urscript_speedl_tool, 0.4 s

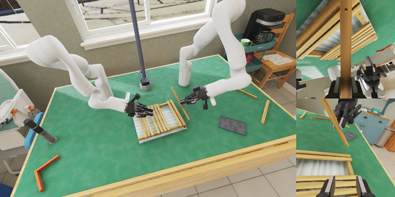R -54 642 502, 91 41 -4, 8 -28 -96, 34. L 153 620 547, -86 51 4, -27 -38 -88, 15. Camera 795, -7 72 69, 100 10 0

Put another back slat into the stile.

speedl(in_tool([-0.004, 0.059, -0.033, -0.28, 0.48, -0.72]), a=5) # right
rq_move(139) # right
speedl(in_tool([-0.088, 0.082, 0.097, -0.27, -0.45, 0.38]), a=5) # left
rq_move(254) # left
